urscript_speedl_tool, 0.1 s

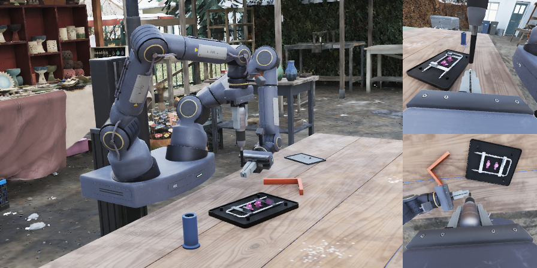R 109 337 1699, 0 100 -1, -58 0 -81, 35. L 118 512 1713, -50 25 -83, -86 0 51, 2. Base. Camera 583, -1 21 98, 100 6 0

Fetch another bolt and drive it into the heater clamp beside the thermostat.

speedl(in_tool([0.000, 0.000, 0.000, 0.00, 0.00, 0.00]), a=5) # right
rq_move(255) # right
speedl(in_tool([-0.004, -0.001, 0.014, 0.01, 0.00, -0.04]), a=5) # left
rq_move(254) # left
set_base([0.000, 0.000, 0.00])
